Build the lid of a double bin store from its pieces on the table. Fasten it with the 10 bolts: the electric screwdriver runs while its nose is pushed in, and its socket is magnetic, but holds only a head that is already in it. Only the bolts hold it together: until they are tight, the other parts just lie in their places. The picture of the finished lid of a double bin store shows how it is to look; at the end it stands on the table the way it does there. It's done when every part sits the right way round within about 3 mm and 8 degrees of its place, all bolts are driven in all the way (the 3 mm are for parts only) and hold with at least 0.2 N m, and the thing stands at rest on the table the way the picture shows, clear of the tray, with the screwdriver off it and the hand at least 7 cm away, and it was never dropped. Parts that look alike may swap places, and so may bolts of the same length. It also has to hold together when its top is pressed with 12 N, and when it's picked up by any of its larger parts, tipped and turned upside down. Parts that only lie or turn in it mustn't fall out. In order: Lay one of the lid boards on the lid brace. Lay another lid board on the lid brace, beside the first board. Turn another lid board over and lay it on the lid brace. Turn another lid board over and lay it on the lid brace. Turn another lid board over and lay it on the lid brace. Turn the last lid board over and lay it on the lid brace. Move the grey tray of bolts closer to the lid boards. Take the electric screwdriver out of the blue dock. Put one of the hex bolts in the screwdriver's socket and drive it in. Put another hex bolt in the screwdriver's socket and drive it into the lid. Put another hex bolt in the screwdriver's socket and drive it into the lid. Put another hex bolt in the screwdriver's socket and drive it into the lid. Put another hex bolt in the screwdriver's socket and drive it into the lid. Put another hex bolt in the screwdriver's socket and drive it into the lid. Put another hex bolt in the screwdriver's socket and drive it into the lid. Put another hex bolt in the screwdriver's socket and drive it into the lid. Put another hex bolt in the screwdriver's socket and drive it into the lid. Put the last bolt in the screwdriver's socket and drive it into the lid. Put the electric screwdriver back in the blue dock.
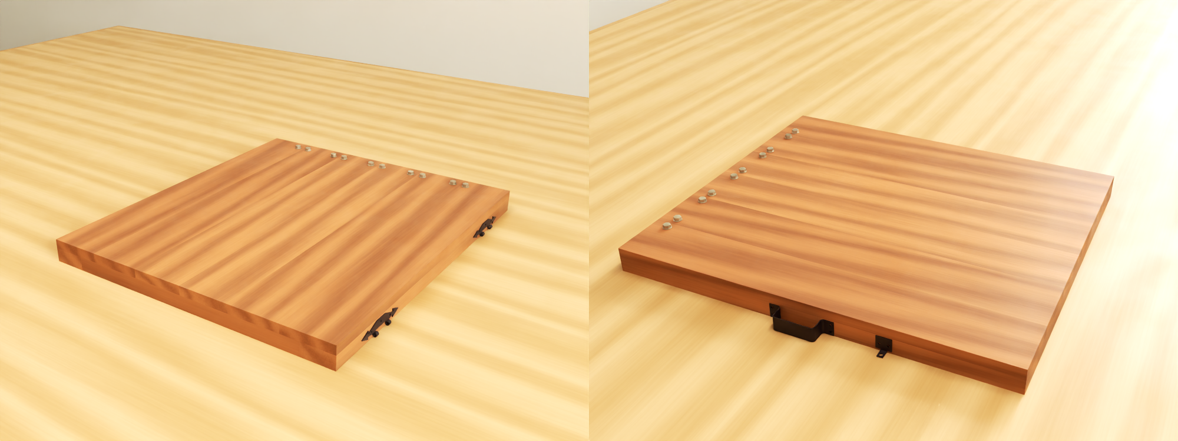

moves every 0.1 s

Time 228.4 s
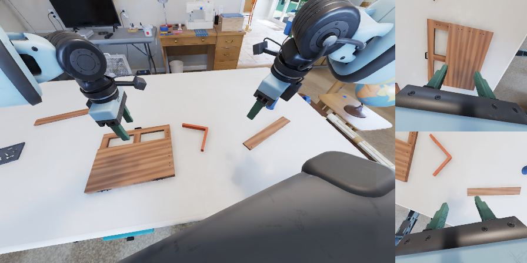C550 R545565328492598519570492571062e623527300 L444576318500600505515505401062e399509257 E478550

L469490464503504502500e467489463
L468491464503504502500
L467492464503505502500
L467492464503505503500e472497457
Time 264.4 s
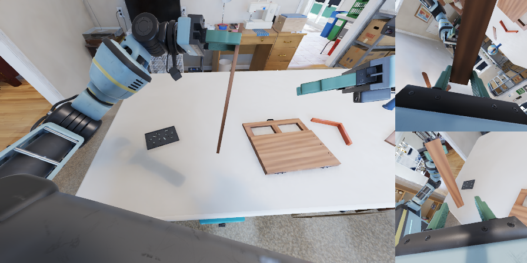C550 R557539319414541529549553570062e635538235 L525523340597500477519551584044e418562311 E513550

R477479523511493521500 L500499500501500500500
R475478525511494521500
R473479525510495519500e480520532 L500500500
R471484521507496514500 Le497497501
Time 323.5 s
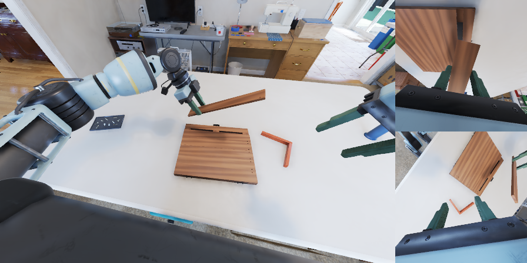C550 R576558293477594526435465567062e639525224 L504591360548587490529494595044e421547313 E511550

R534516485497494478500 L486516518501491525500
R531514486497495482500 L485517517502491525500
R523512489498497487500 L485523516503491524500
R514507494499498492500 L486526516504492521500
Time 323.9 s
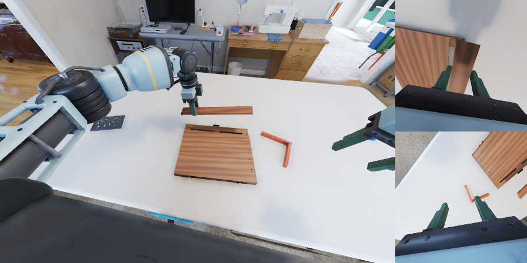C550 R589565288501598521424487563062e639527221 L497600368513599498516500599044e435542315 E511550

R506503497 L489531512502495513500
R502501499499500499500 L494532507
L498525503
L500516501
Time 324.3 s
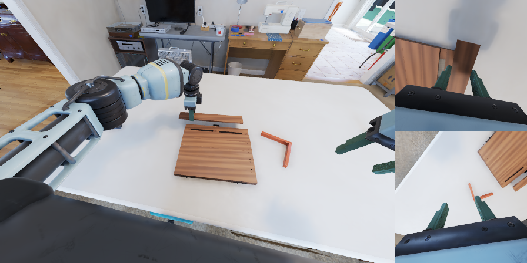C550 R591566287505598520423491563062e640527220 L494612371501600500512500599044e443548314 E511550

L501507500
hold
hold
L500500500
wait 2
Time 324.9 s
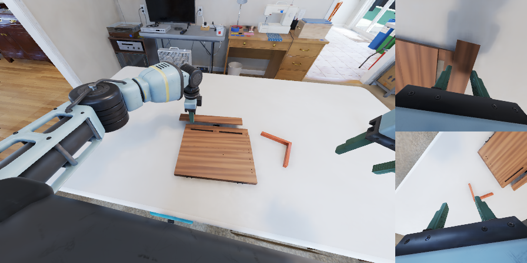C550 R591566287504598520423491563062e640527220 L494614371501600500512500599044e443549314 E511550

hold
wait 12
L504501496
L508503491e496498501
L511504487
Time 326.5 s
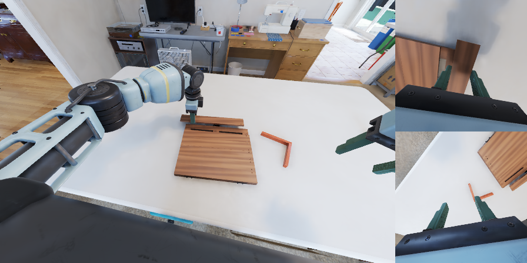C550 R591566287504598520423491563062e640527220 L496614369501600500512500599044e443548314 E511550

L511504486500500500500
L511503487
L510506487
L507506490
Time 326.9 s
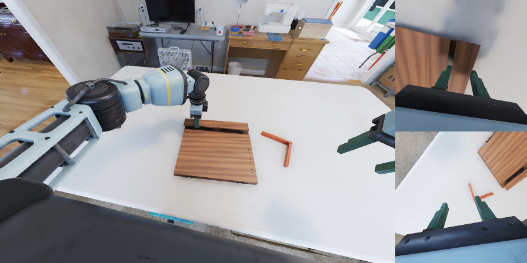C550 R591565287504598520423491563062e640527220 L501616363501600500512500599044e442548314 E511550

L502506494
L500506496
L500505496
L500502496
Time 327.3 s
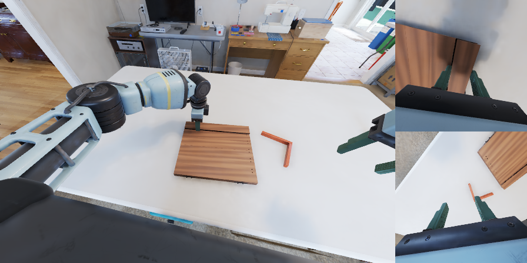C550 R591565287504598520423491563062e640527220 L502618361501600500512500599044e441549314 E511550

L499501496
hold
hold
L500502500500500500500
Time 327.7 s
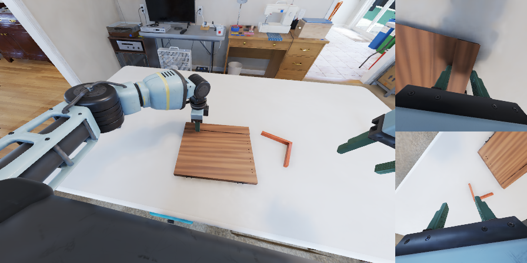C550 R591565287504598520423491563062e640527220 L501618360501600500512500599044e440549314 E511550

L500502500500500501500
L500502500500500502500
hold
L500501500501501501500
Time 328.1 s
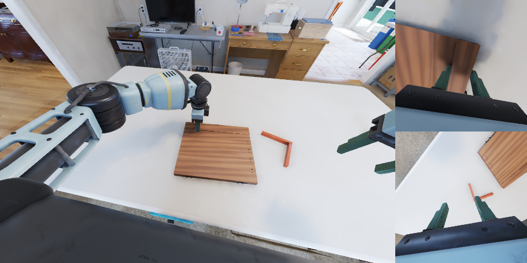C550 R591565287504598520423491563062e640527220 L501618360499600500512500599044e441549314 E511550

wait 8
L499501501
hold
hold
L499500500
hold
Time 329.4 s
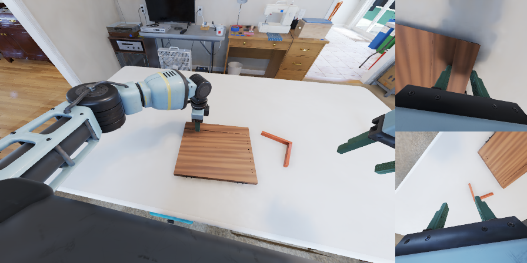C550 R591565287504598520423491563062e640527220 L501618360499600501512499599044e441549314 E511550

hold
hold
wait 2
L500501500500500500514
L500501500500500500509
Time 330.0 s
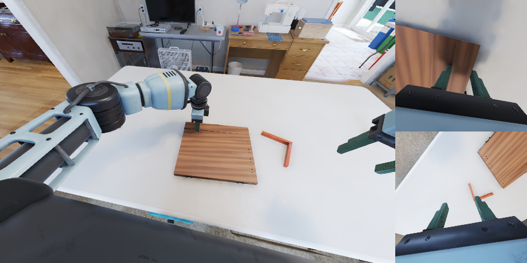C550 R591565287504598520423491563062e640527220 L501618360499600501512499599052e441549314 E511550

hold
hold
L500498500500500500509
L500489499
L499478500
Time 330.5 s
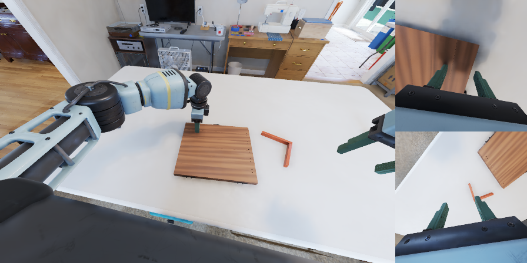C550 R591565287504598520423491563062e640527220 L501616360499600501512500599062e441548314 E511550

L497466501e494479502
L495456501
L494451501
L494452501
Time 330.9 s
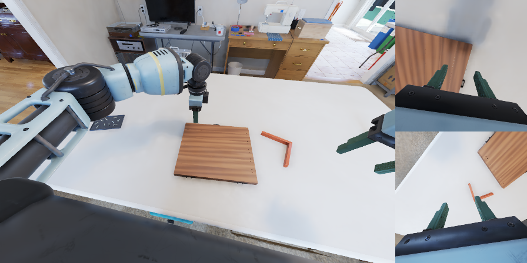C550 R591565287504598520423491563062e640527220 L499599360499600501512499599062e437539315 E511550

L494457501
L495466500
L497476500e499485499
L498485500
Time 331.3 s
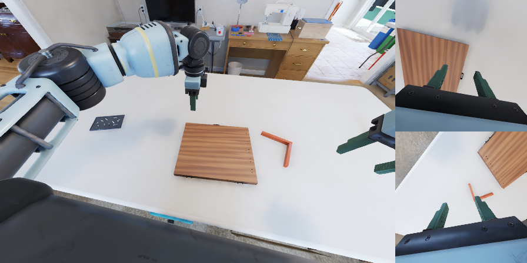C550 R591565287504598520423491563062e640527220 L497583361499600501512499599062e436531315 E511550

L499493500
hold
hold
hold
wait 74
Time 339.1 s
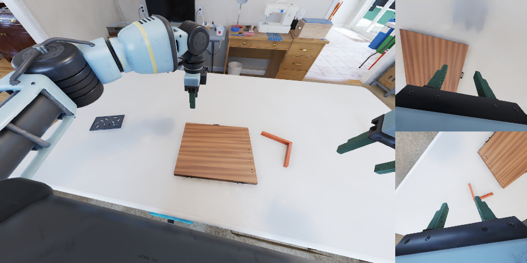C550 R591565287504598520423491563062e640527220 L497581361499600501512499599062e435530314 E511550

L500500500500500500540
L494501501500500500540
L485502501500500500536
L473505502500499500500
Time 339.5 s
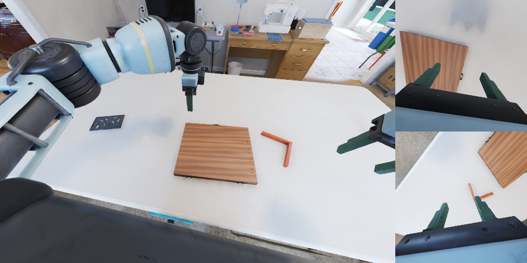C550 R591565287504598520423490563062e639527220 L494582361499600501512499599100e432530314 E511550

L463507503
L456508503500498500500
L452507503500497500500e461501493
L451508504500497500500
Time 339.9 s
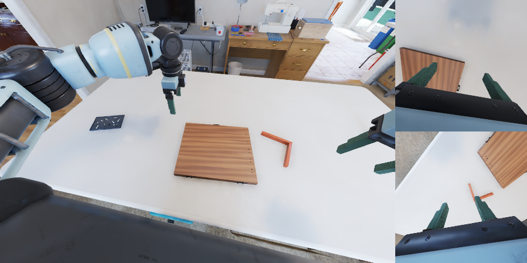C550 R591565287504598520423490563062e640527220 L475585362499600501509499600107e417532313 E511550

L450509505500497500500
L450511505499497500500
L451510505499497500500
L452510504500497500500e471502487
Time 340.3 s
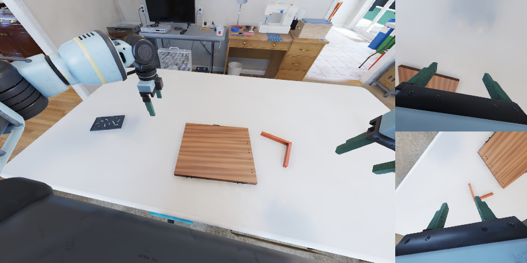C550 R591566287504598520423490563062e640527220 L453590365499600500504500600107e402536308 E511550

L452509504500496500500
L451508504500496500500
L449510504500496500500
L450510505500496500500
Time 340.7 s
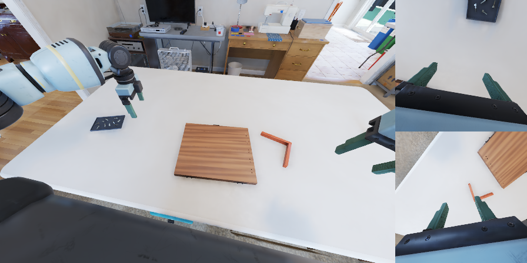C550 R591566287504598520423490563062e640527220 L432594367499600500499500600107e390538302 E511550

L451510506500497500500
L452510506500497500500e485502489
L451509505500496500500
L450508504500496500500
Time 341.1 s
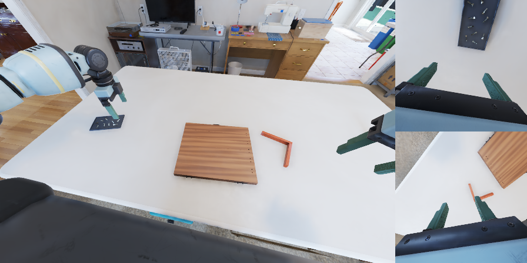C550 R591565287504598520423491563062e640527220 L410598369500600500493500600107e383538297 E511550

L450507505500497500500
L451509505500498500500
L451509505501498500500e497502498
L457512505501498500500
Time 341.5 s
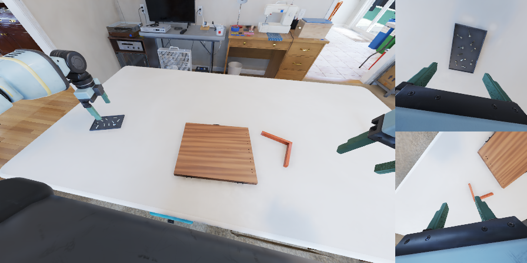C550 R591565287504598520423491563062e640527220 L388602371500600500490500599107e380541295 E511550

L467515505
L480517503500499501500
L491516501
L498511501
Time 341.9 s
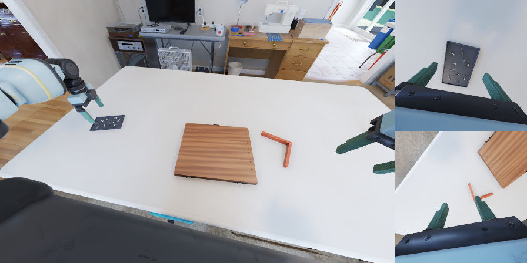C550 R591566287504598520423491563062e640527220 L378609373500600500488500599107e383544296 E511550

hold
L500500500
hold
hold
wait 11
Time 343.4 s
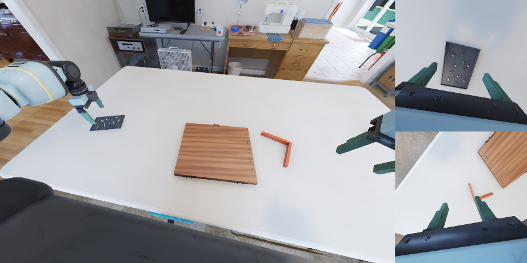C550 R591566287504598520423491563062e640527220 L378610373500600500488499599107e383544296 E511550

L503505500
L506511500
L509517500
L510521500
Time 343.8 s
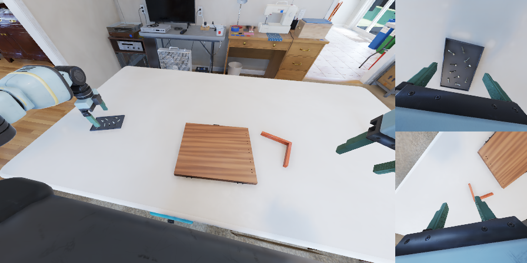C550 R591566287504598520423491563062e640527220 L381615373500600500488500599107e383546297 E511550

L508520499
L505517500
L503513500
L501510500
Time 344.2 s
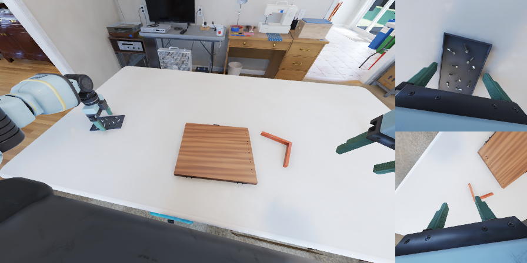C550 R591566287504598520423491563062e640527220 L383622373500600500488500599107e385550297 E511550

L500506500
hold
hold
hold
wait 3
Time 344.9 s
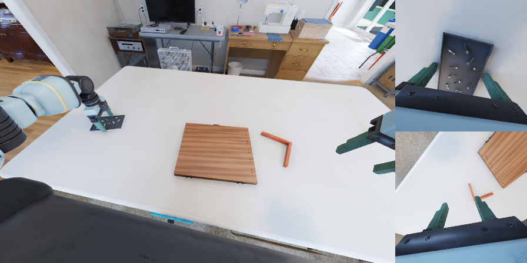C550 R591566287504598520423491563062e640527220 L383623373500600500488499599107e385551297 E511550

L500500500500500500460
L500500500500500500460
L500500500500500500460
L500500500500500500490
L500500500500500500490
L500500500500500500490
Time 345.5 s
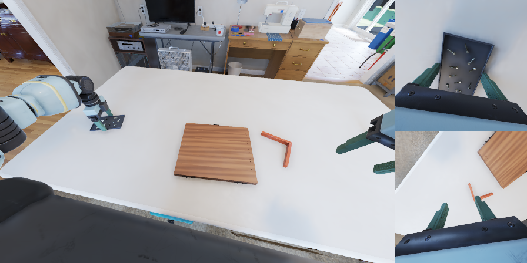C550 R591566287504598520423491563062e640527220 L383623373500600500488500599096e385551297 E511550

hold
hold
hold
hold
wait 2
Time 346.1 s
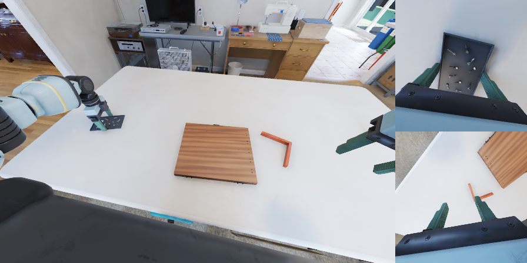C550 R591566287504598520423491563062e640527220 L383623373500600500488500599096e385551297 E511550

hold
hold
hold
hold
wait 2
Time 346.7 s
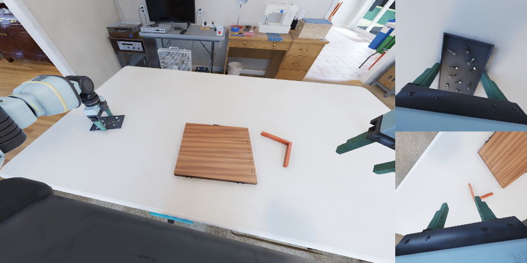C550 R591566287504598520423491563062e640527220 L383623373500600500488500599096e385551297 E511550

hold
hold
hold
hold
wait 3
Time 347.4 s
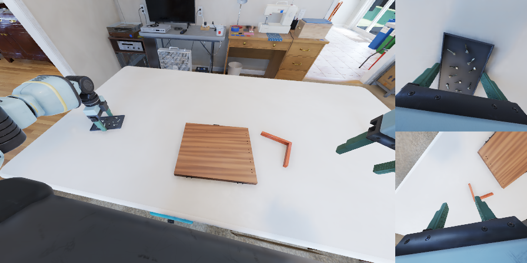C550 R591566287504598520423491563062e640527220 L383623373500600500488500599096e385551297 E511550

hold
L500497501
L500488500
L502478499e493486497
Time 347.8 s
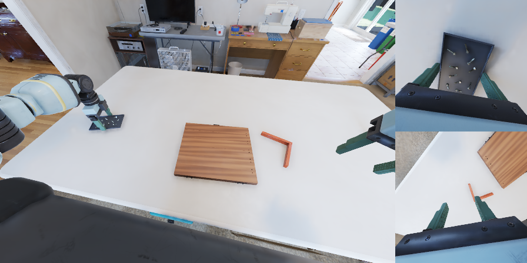C550 R591566287505598520423491563062e640527220 L383621372500600500488500599096e385550297 E511550

L507466498
L513464497
L519469497
R500500500 L524477496
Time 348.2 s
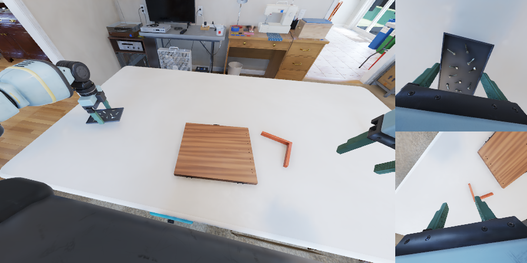C550 R591565287504598520423491563062e640527220 L389608371499600500488500599096e381543295 E511550

L527481495
L529482494
L530484494
L530485493e501493501
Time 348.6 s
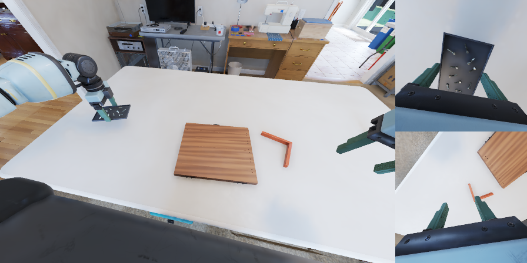C550 R591565287504598520423491563062e640527220 L402602368500600500488500599096e380541294 E511550

L530485494
L526486495
L520489496
L513491498
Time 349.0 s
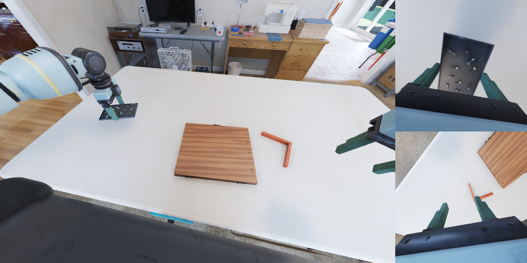C550 R591566287504598520423491563062e640527220 L412598366500600500488500599096e381539295 E511550

L507493499
hold
L500497499
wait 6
B500499501
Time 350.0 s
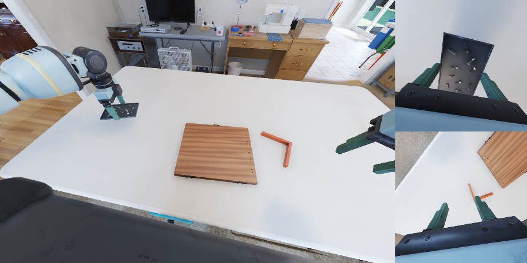C550 R591566287504598520423491563062e640527220 L413598366500600500488500599096e382539296 E511550

B499495503
B499488507
B498480511
B498474515
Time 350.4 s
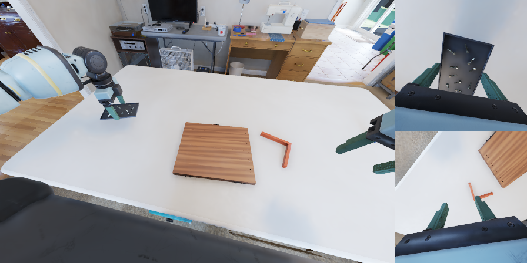C550 R591566287505598520423491563062e640527220 L413598366500600500488500599096e382539295 E512550

B497470517
B497468519
B497468519
B497469518
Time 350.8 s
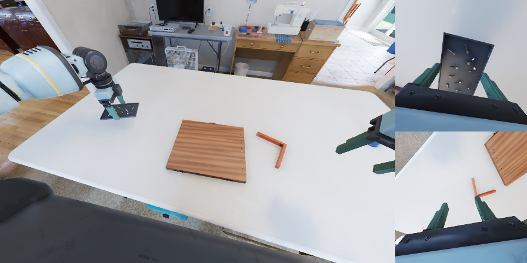C550 R591566287505598520423491563062e640527220 L413598366500600500488500599096e382539296 E511550

B497471517
B498475515
B499481511
B499488507
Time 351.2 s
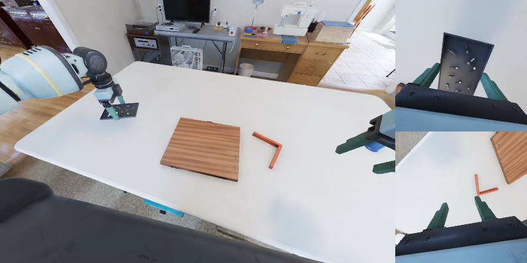C550 R591566287504598520423490563062e639527221 L413598366500600500488500599096e381539296 E511550

B499495503
B500496502
B502492505
B504485509
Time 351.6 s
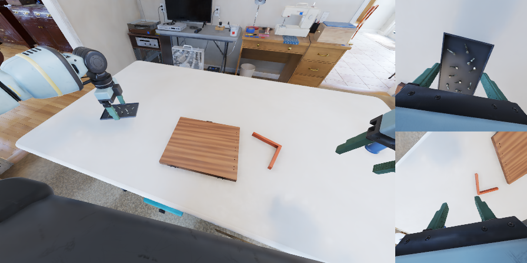C550 R591565287505598520423491563062e641527220 L413598366500600500488500599096e382539296 E512550

B505477512
B506472514
B507469517
B508467518
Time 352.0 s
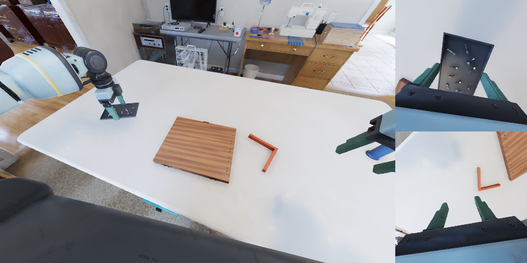C550 R591566287505598520423491563062e640527220 L413598366500600500488500599096e382539296 E511550

B508467518
B508468518
B507471516
B506475514
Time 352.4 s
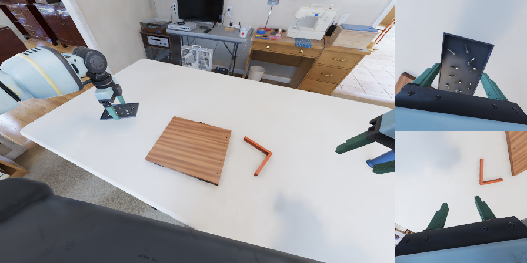C550 R591566287504598520423491563062e639527220 L413598366500600500488500599096e381539295 E511550

B504480511
B503487508
B502493504
L499497500
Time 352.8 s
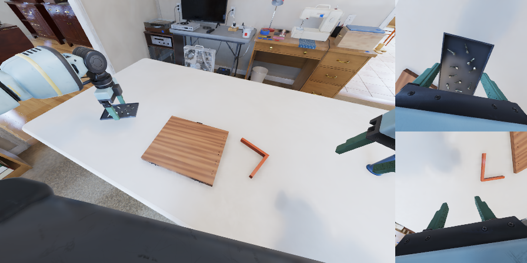C550 R591566287504598520423490563062e639527220 L413598366500600500488500599096e381539296 E511550

hold
hold
hold
hold
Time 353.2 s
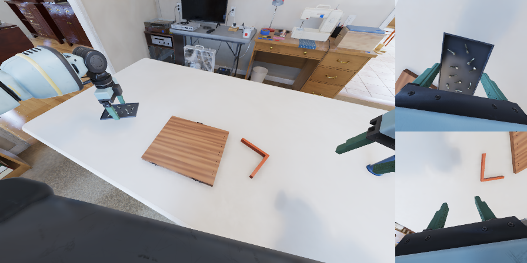C550 R591566287504598520423491563062e640527220 L413598366500600500488500599096e382539296 E511550

hold
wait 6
E499500
E487500
E461500
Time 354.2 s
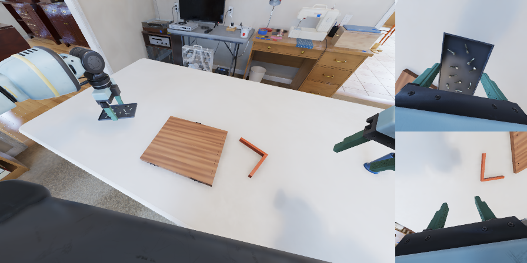C550 R589566290504598520421491561062e640527224 L409598364500600500485500599096e380539292 E510550

E428500
E402500
E392500
E402500
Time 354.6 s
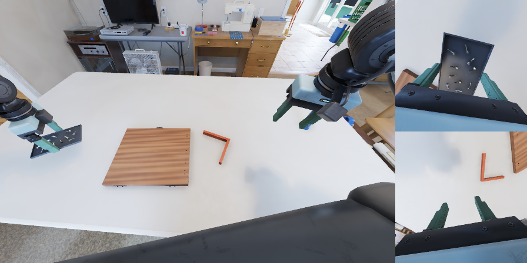C550 R559566320496598520404491525062e632527280 L365598317500600500447500585096e366539240 E487550

E430500
hold
hold
hold
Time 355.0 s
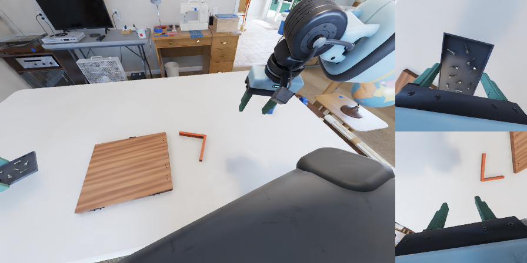C550 R542566330492598519401491507062e621527304 L351598292500600500433500574096e367539216 E476550

hold
hold
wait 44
R501500500500500500494
R504500504500501500500
